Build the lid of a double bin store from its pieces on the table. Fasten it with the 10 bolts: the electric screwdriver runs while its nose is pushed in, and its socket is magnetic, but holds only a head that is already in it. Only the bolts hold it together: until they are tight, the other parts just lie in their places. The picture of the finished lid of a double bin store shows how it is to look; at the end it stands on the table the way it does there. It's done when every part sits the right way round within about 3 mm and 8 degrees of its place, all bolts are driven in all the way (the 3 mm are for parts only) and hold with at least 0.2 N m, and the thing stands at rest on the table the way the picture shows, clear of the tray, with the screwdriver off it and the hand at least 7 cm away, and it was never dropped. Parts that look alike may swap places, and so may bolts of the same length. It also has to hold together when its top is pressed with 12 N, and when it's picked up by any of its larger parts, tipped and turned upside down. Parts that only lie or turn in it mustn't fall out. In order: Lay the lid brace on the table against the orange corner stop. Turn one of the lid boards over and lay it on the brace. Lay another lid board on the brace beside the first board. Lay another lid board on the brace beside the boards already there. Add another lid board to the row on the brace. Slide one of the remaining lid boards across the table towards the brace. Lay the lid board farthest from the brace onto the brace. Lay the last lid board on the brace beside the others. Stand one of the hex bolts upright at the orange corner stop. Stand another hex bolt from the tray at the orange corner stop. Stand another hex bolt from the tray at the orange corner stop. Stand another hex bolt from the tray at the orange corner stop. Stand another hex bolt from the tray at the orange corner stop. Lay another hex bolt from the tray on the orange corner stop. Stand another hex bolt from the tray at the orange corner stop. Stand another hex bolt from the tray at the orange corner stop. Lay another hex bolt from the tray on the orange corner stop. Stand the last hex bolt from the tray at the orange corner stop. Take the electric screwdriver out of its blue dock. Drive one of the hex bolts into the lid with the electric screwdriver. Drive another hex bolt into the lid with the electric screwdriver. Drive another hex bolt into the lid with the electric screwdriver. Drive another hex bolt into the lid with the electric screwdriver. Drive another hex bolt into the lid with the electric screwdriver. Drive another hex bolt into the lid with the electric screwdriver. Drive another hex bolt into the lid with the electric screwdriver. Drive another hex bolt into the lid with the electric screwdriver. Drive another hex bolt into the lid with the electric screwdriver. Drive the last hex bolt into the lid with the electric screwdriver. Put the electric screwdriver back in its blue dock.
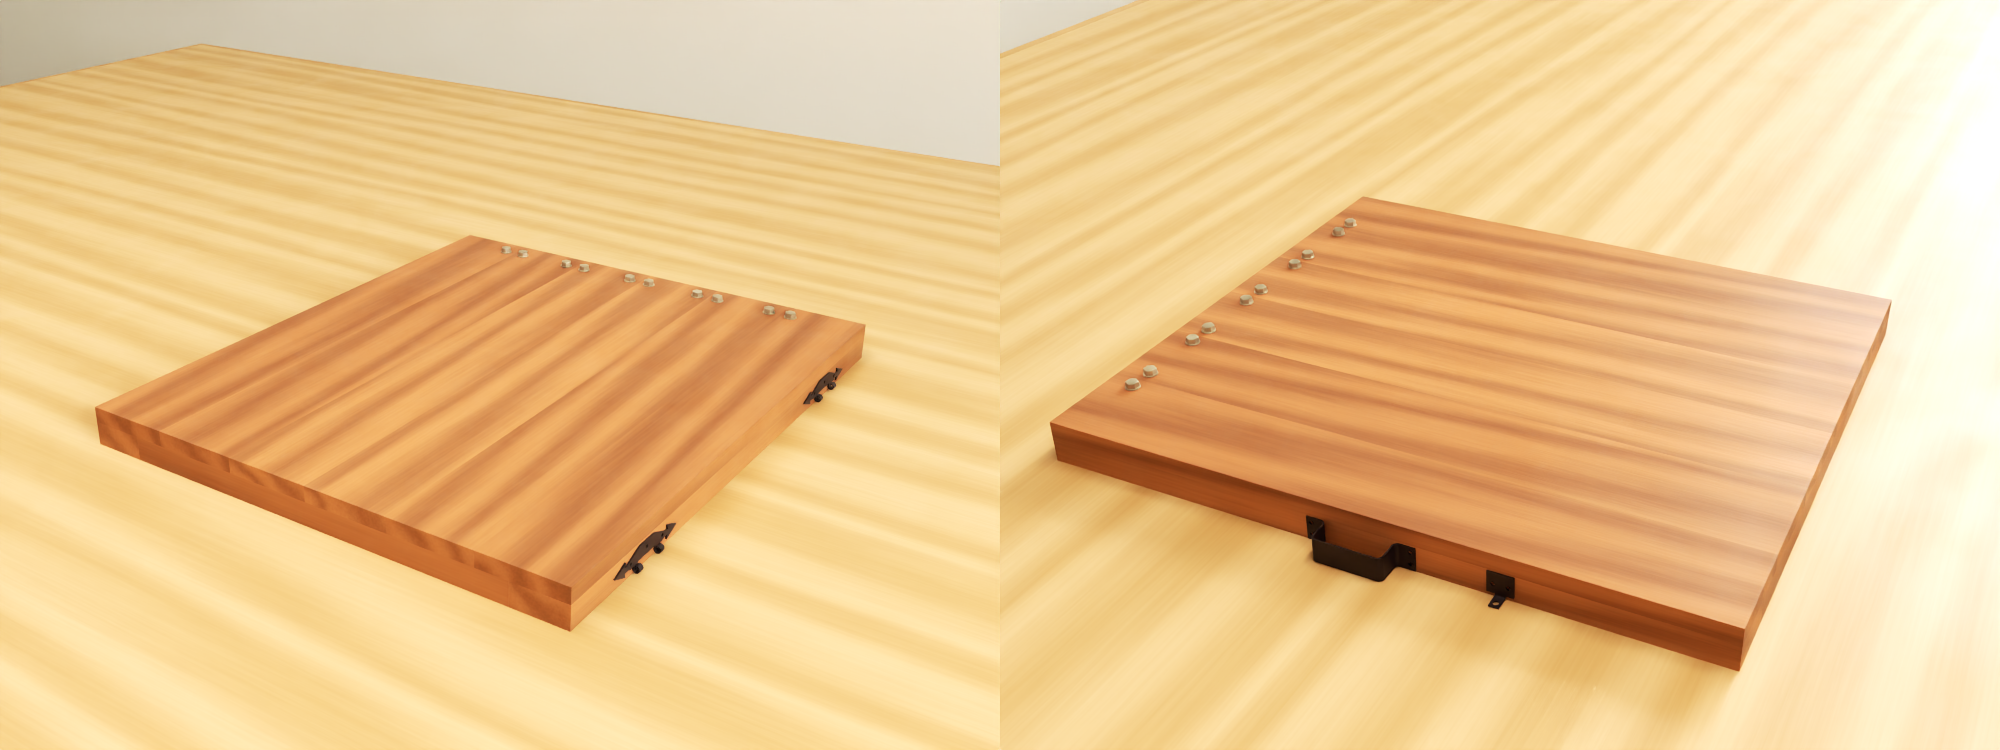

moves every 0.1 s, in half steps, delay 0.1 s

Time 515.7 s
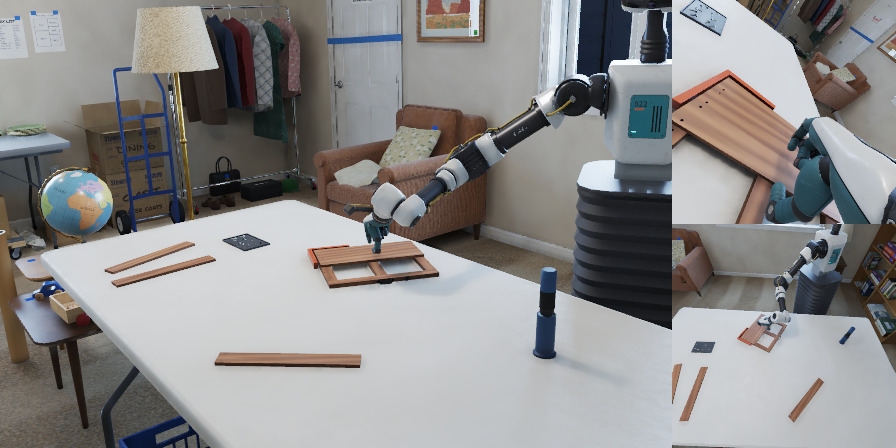C517 R518657709498599512481487597029t516516607i516577607m506544574r490540566l479539559e591598723

hold
hold
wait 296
R502492496
R503484484
R502474468500498500500
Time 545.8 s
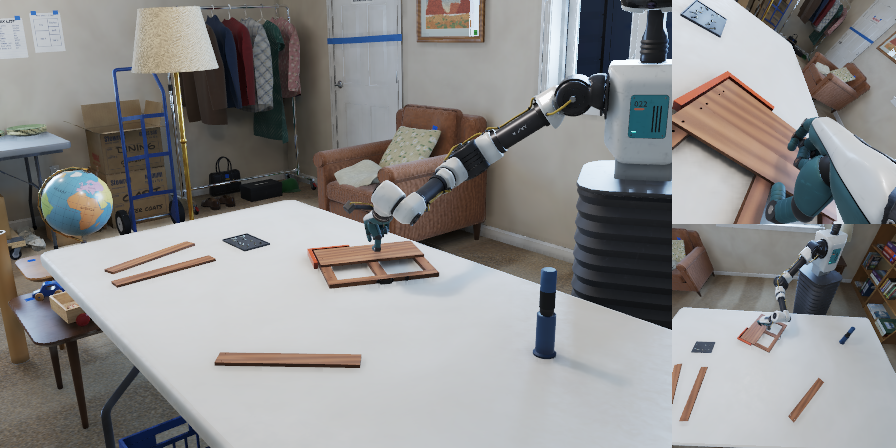C517 R518656708498599512481487597029t516516607i516577607m506544574r490540566l479539559e591598722

R501466450500488498500
R502460434502478496500t500499500i500501500
R501454420501466492500
R500448408501456490500
R500444402503448488500
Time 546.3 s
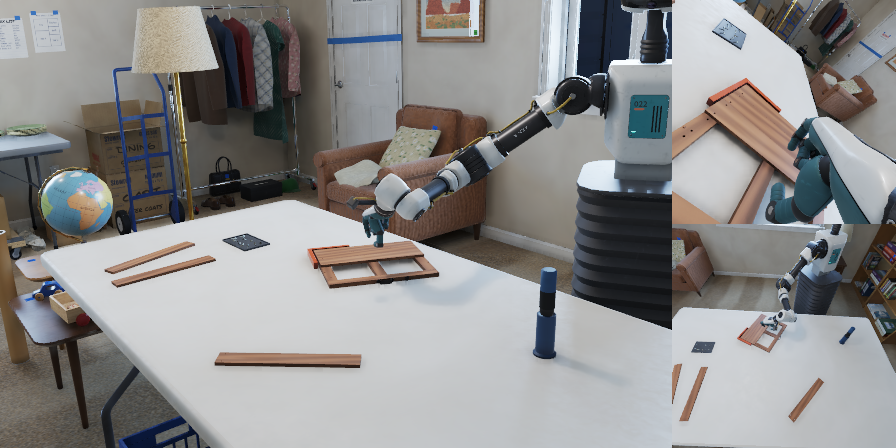C517 R518647693500599513464488593030t516516607i516578607m506544574r490540566l479539559e591601713

R500444402505444488500
R500446404505444488500
R500446402505440490500
R500448404507440489500
R498450404509438489500
